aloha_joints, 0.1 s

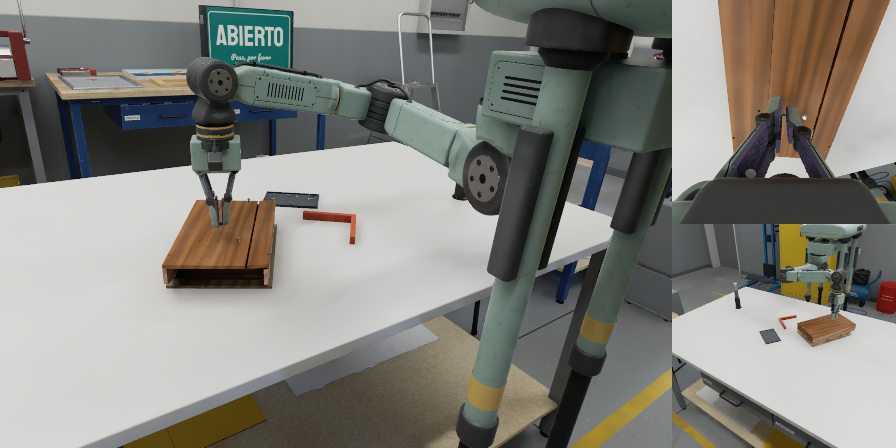R joints 12 95 -80 102 97 -100 113, 613 311 111, 0 -1 -100, -38 -92 1, 5. Torso joints 602. Base. Camera -174 598 460, 75 -53 -40, -56 -83 5
[0.212, 1.650, -1.389, 1.786, 1.685, -1.740, 1.981, 0.04, 0.602, 0.000, 0.000, 0.000]

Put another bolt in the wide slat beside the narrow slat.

[0.198, 1.632, -1.398, 1.795, 1.671, -1.725, 2.000, 0.05, 0.603, 0.000, 0.000, 0.000]
